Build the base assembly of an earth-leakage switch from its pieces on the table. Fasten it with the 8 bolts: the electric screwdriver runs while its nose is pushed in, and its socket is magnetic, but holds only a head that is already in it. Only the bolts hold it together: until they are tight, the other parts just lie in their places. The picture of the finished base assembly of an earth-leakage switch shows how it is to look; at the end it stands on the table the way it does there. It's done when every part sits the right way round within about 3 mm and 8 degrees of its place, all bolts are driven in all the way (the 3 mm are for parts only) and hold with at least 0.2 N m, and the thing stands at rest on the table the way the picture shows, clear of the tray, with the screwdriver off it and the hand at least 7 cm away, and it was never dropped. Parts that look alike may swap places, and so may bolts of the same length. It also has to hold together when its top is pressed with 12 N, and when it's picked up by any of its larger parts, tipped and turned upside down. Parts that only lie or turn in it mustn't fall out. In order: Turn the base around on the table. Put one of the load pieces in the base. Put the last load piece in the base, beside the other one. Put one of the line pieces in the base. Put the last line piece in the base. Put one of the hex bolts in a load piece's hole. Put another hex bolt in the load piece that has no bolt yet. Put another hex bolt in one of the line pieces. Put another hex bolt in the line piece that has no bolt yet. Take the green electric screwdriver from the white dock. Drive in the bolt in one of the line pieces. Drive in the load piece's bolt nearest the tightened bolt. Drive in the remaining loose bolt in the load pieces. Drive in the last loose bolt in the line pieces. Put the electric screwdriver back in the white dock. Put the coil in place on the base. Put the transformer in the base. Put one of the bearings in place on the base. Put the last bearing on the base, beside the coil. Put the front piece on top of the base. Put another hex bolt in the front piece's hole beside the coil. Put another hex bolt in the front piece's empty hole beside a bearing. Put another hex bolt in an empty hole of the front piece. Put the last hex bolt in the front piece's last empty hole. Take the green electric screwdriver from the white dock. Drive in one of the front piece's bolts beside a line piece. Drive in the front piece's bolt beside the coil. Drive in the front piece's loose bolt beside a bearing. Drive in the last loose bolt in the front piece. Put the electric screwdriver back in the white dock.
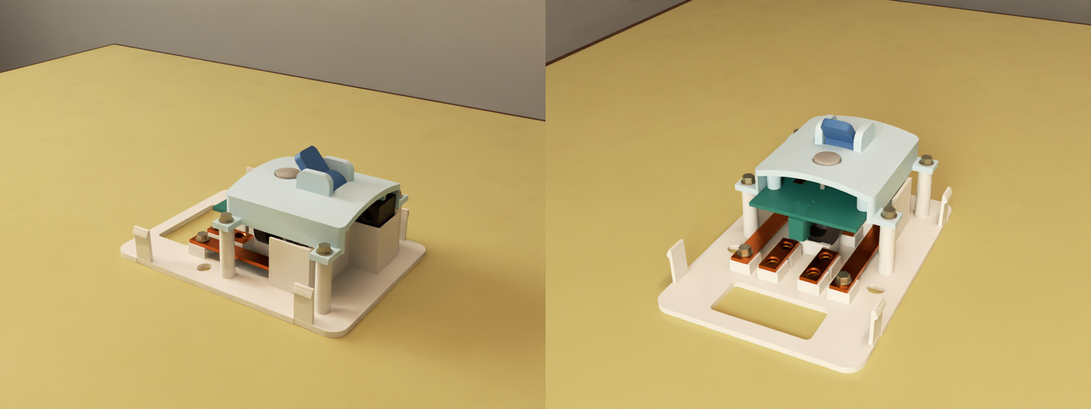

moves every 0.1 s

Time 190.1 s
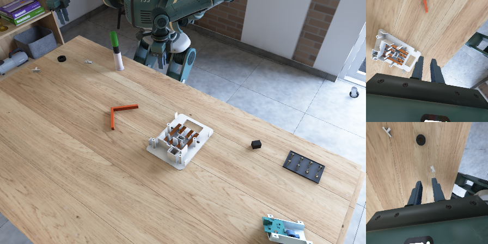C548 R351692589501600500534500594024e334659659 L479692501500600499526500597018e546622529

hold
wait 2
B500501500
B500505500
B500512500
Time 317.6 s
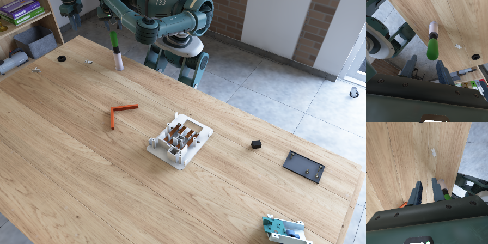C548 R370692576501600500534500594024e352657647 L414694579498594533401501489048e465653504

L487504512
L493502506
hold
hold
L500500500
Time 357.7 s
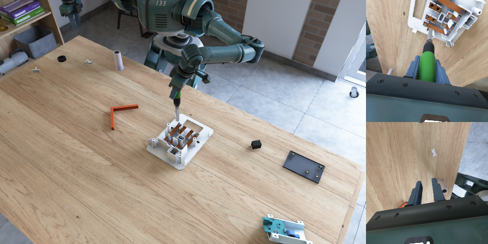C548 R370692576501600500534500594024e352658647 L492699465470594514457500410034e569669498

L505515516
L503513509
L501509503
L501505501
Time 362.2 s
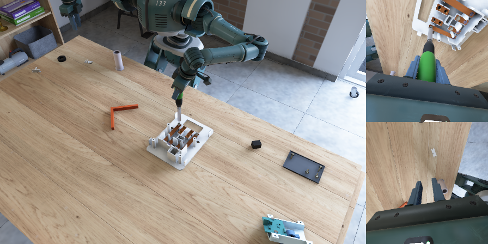C548 R370692576501600500534500594024e352658647 L494705470470594515456500410034e573669501

L499506500
L499509500
L500510499
L500508499
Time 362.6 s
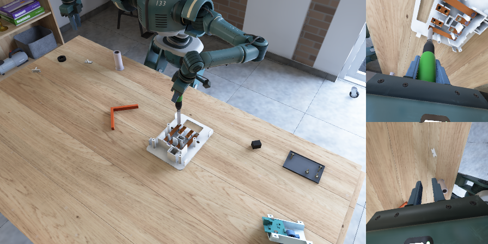C548 R370692576501600500534500594024e352658647 L494709470470594515456500410034e573670501

L499506500
L499504500
L500504500
L501505500
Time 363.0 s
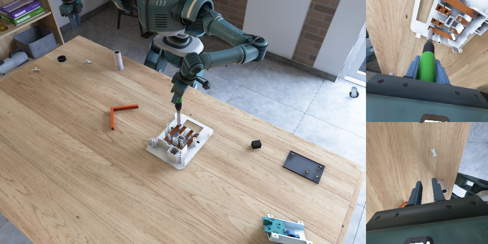C548 R370692577501600500534500594024e352658647 L493710470470594515456500410034e573670501

L501505500
hold
hold
hold
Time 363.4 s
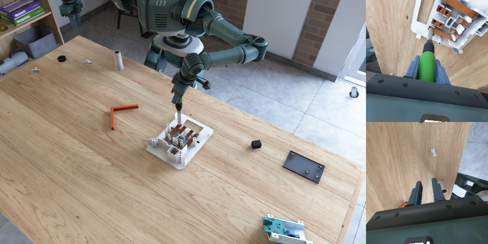C548 R370692577501600500534500594024e352658647 L494711470470594515456501410034e573670501

hold
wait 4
L499501500
L499500500
L499498500
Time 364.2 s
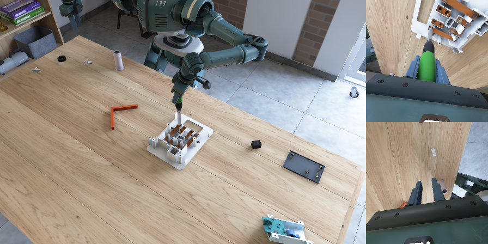C548 R370692577501600500534500594024e352658647 L494710470470594515456501410034e573670501

L499497499
L499496499
L500496500
hold
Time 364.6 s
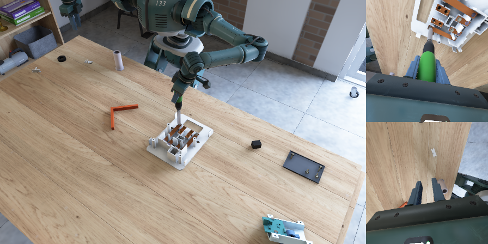C548 R370692576501600500534500594024e352658647 L494709470470594515456500410034e573670501

hold
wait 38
L502499501
L504499502
L504501502
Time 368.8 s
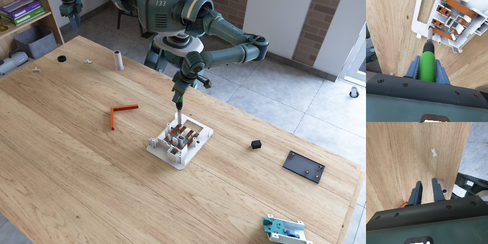C548 R370692576501600500534500594024e352658647 L495709470470594515456500410034e574669502

L503502501
L501503501
hold
L500500500
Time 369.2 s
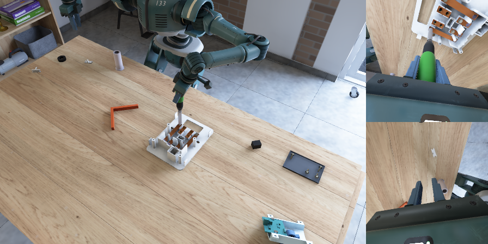C548 R370692576501600500534500594024e352658647 L495710471469594515456500410034e575669503

L499500499
L498500499
L498499499
L498499499
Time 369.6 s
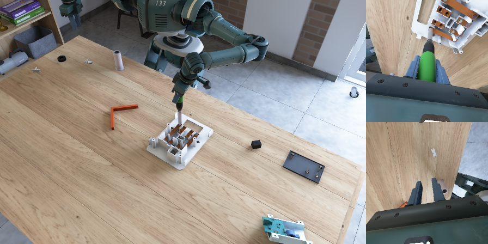C548 R370692576501600500534500594024e352658647 L494710470470594515456501410034e574670502

hold
L499498499
L499497500
L499496500
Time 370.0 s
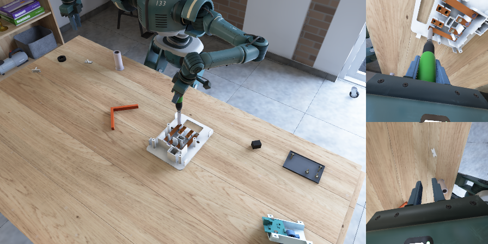C548 R370692576501600500534500594024e352658647 L494710470470594515456500410034e574670502

L498496500
L499498499
L499501499
L500504500
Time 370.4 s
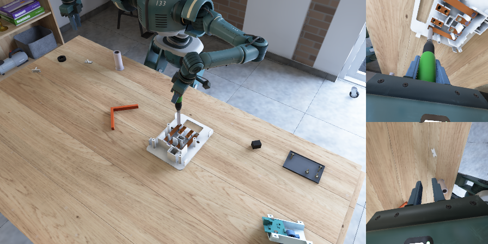C548 R370692576501600500534500594024e352658647 L493710470470594515456500410034e573670501

L500505500
L500504500
L500505500
hold
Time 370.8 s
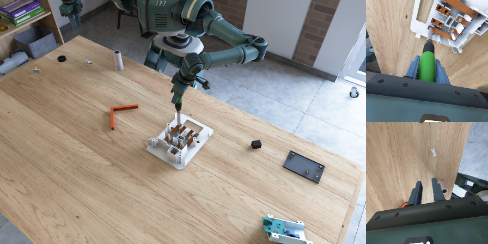C548 R370692577501600500534500594024e352658647 L493711470470594515456500410034e573670501

hold
hold
L499503500500500501500
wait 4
L499502500
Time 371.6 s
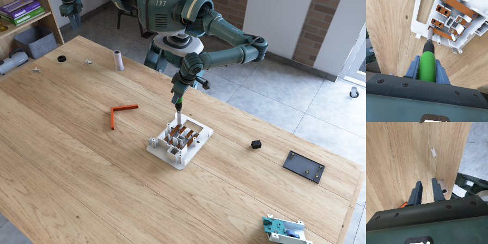C548 R370692577501600500534500594024e352658647 L493711470470594515457500410034e573670501

L499500500
L499498500
L499498500
L499498500
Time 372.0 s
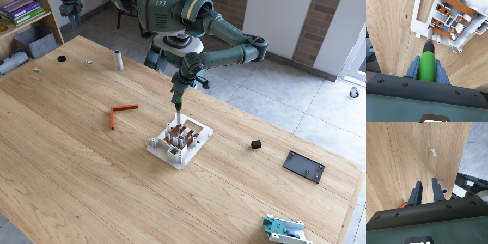C548 R370692576501600500534500594024e352658647 L493710470470594515456500410034e573670501

L500498500
L500499500
L500501500
L500502500
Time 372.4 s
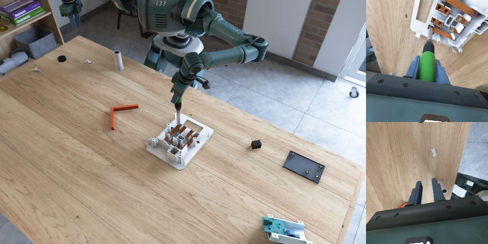C548 R370692576501600500534500594024e352658647 L493710470469594515457500410034e573670501

L500504500
L500505500
hold
hold
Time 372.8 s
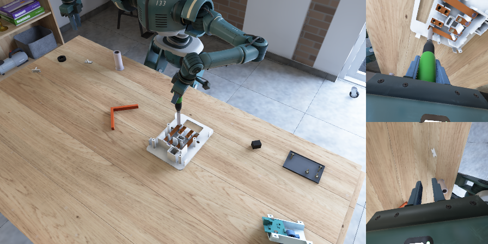C548 R370692577501600500534500594024e352658647 L493711470470594514457500410034e573670501

hold
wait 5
L499504500
L499506500
L499508500
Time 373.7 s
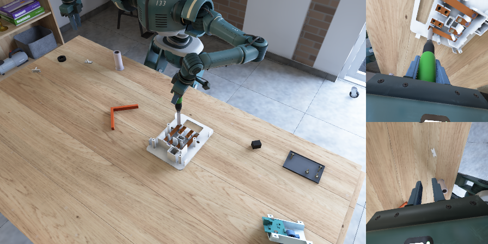C548 R370692577501600500534500594024e352658647 L493711470470594514457500410034e573670501

L500508500
L500509500
hold
L499510500
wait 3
L499511501
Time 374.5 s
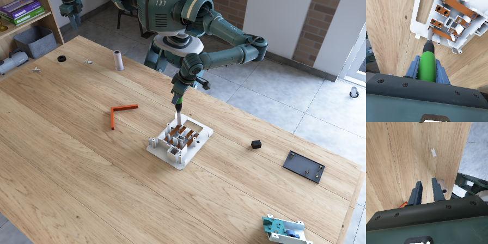C548 R370692577501600500534500594024e352658647 L493711470470594514457500410034e573670501

hold
L499510500
L499510500
hold
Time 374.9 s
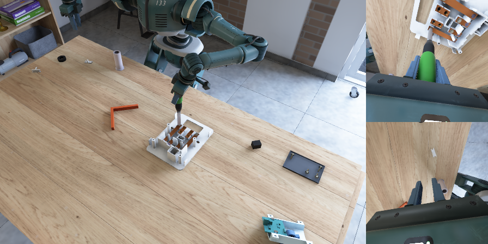C548 R370692577501600500534500594024e352658647 L493711470470594514457500410034e573670501

hold
hold
L499511500
hold
hold
L499510501
hold
hold
L499511500
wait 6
L499510500
L499509500
L499508500
L499505501
L499503501
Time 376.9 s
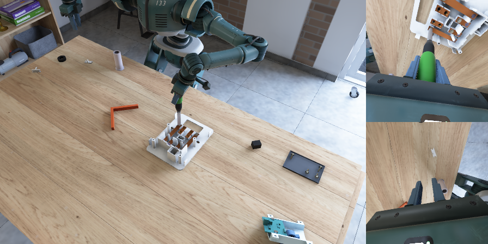C548 R370692577501600500534500594024e352658647 L493711470470594514457500410034e573670501

L499500501
L499498500
L499497500
L499497500
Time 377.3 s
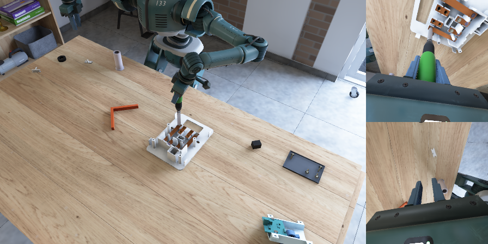C548 R370692576501600500534500594024e352658647 L493710470470594515457500410034e573670501

L499496501
L500496500
hold
hold
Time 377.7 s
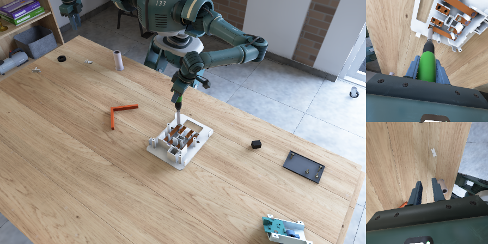C548 R370692576501600500534500594024e352658647 L493709470469594515457500410034e573670501

hold
hold
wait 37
L502499499
L504500498
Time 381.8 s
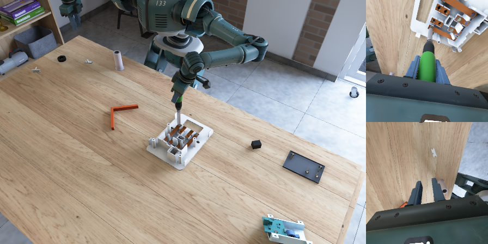C548 R370692576501600500534500594024e352658647 L494709469469594515457500410034e573670501

L504502498
L502503498
L501502499
L500503500
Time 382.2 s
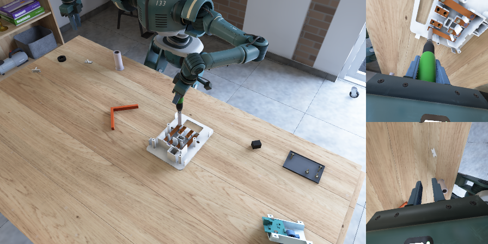C548 R370692577501600500534500594024e352658647 L495710469469594515457500410034e574670502

hold
hold
L499502501
L498502502
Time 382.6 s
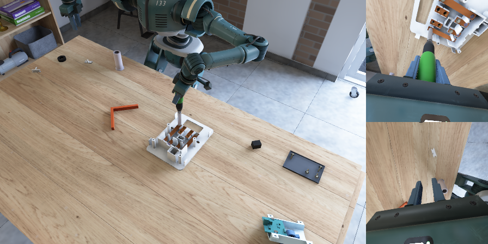C548 R370692577501600500534500594024e352658647 L494710469469594515457500410034e574670502

L498502502
hold
L500501501
L500499500
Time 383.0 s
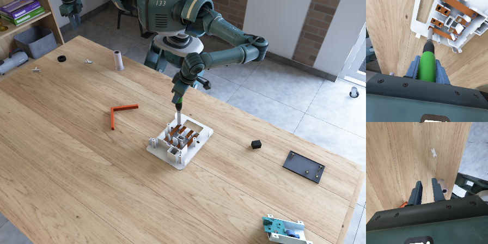C548 R370692577501600500534500594024e352658647 L494710470469594515457500410034e573670501

L500498500
L499498501
L499499502
L499501501
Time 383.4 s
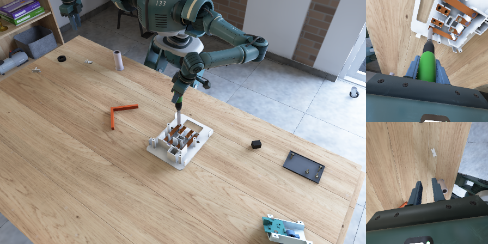C548 R370692576501600500534500594024e352658647 L494710470469594515456500410034e573670501

L500503500
L500504501
L500505501
L500505500
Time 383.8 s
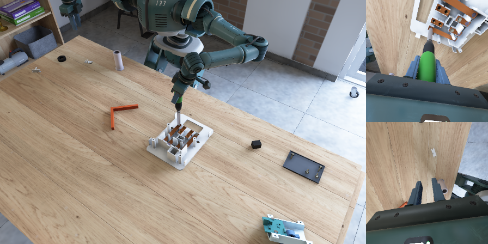C548 R370692577501600500534500594024e352657647 L493711470469594514457499410034e574670502

hold
hold
L500504501
hold
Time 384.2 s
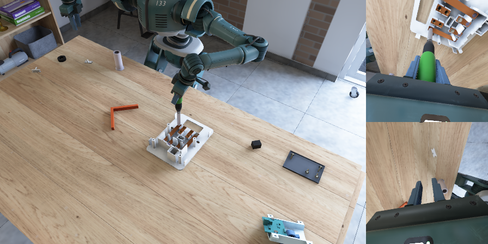C548 R370692576501600500534500594024e352658647 L493711470470594514457500410034e573670501

hold
L500501500
hold
hold
L500504500
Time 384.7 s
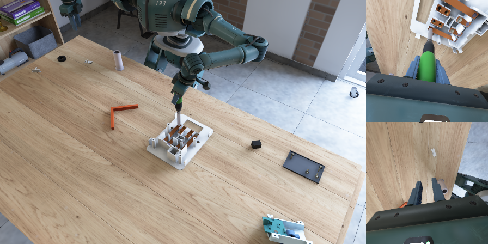C548 R370692577501600500534500594024e352658647 L493711470469594514457500410034e574670502

L500506500
L500507500
L500507500
L500507500
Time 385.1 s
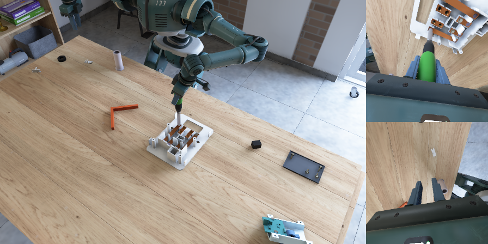C548 R370692577501600500534500594024e352657647 L493713470469594514457500410034e574670502

L500508500
L500509500
L500509500
L500509500
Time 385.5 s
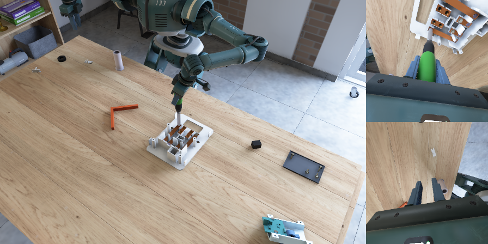C548 R370692577501600500534500594024e352658647 L493713470469594514457500410034e574670502

L500510500
hold
hold
hold
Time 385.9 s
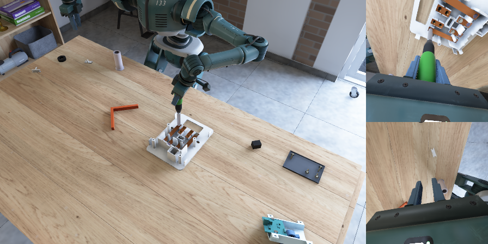C548 R370692577501600500534500594024e352658647 L493713470469594514457500410034e574670502

L500509500
L500509500
L500509500
L500510500
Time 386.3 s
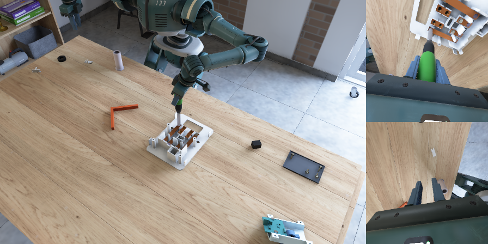C548 R370692577501600500534500594024e352658647 L493713470469594514457500410034e574670502

hold
hold
hold
L500510500
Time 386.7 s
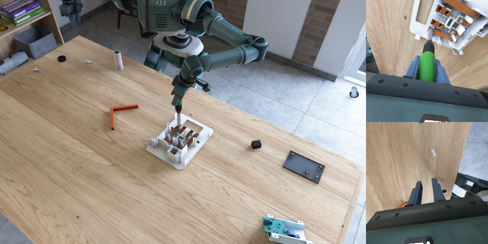C548 R370692577501600500534500594024e352658647 L493714470469594514457500410034e574670502

hold
hold
hold
hold
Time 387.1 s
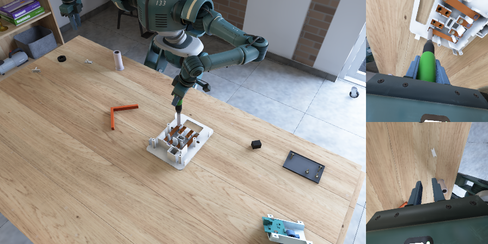C548 R370692577501600500534500594024e352658647 L494714470469594514457500410034e574670502

hold
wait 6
L500508500
L500506500
L500503500
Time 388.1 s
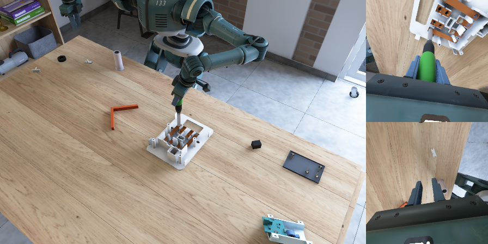C548 R370692577501600500534500594024e352658647 L494714470469594514457500410034e574670502

L500499500
L500493501
L499488501
L496481504500501500500
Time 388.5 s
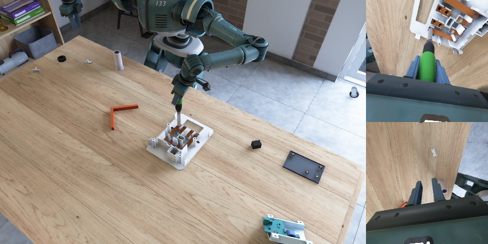C548 R370692576501600500534500594024e352658647 L493712470470594514457500410034e574670502

L493475509500502500500
L488474516500504500500
L483475522500506500500
L478478530499508499500
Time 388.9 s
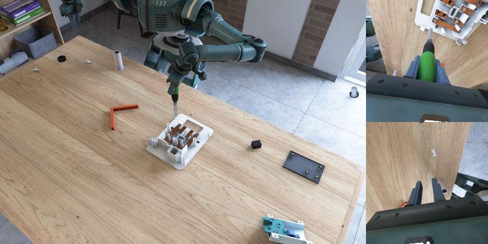C548 R370692576501600500534500594024e352658647 L489701476471594516452500412034e570670499

L474481536499510499500
L472484539499510499500
L471487540500510499500
L470489541500511500500
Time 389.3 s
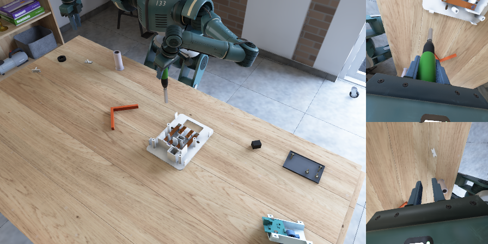C548 R370692576501600500534500594024e352658647 L477695492475595518440500420034e560670491

L470490541500511500500e465496482
L470490541500511500500
L470491542500511500500
L471492542500511499500
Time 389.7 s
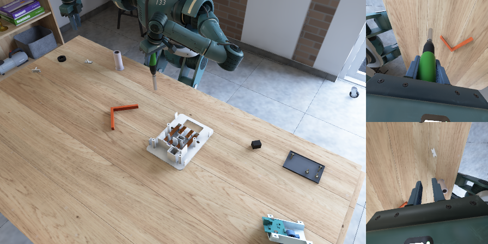C548 R370692576501600500534500594024e352657647 L464691510479595522428500431034e543668484

L471492542500511500500
L470493541500511500500
L470493540501511500500
L470493540501511500500
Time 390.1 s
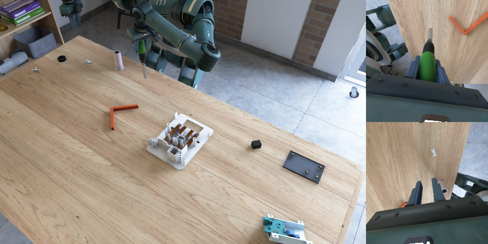C548 R370692576501600500534500594024e352657647 L451688527483595525417500444034e521665480

L471493541501511500500
L471493541501511500500
L470493541501511501500
L469495541501511501500
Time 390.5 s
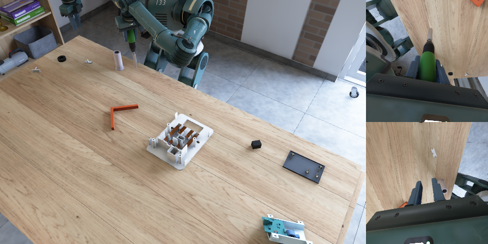C548 R370692576501600500534500594024e352657647 L439685544488595528409501458034e498661483

L469496541501511501500
L470497541501511501500
L470498541501511501500
L470499541501511501500
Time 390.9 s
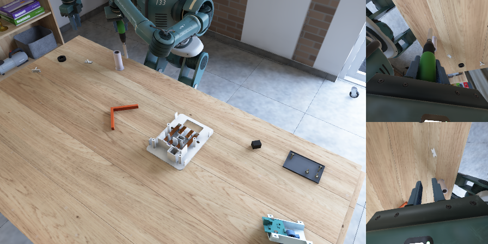C548 R370692576501600500534500594024e352657647 L425684562492595531404501474034e478658493

L470500540502510501500
L473502536502509501500
L477505531501508501500
L483506522501506501500
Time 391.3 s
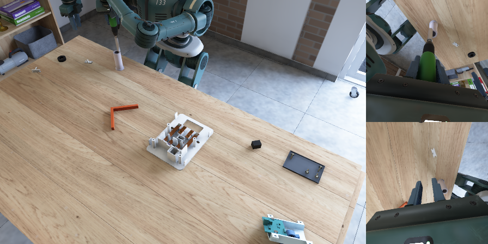C548 R370692576501600500534500594024e352657647 L414686578497594534401501487034e463657505

L489506515501504501500
L494505507
L498504502
hold
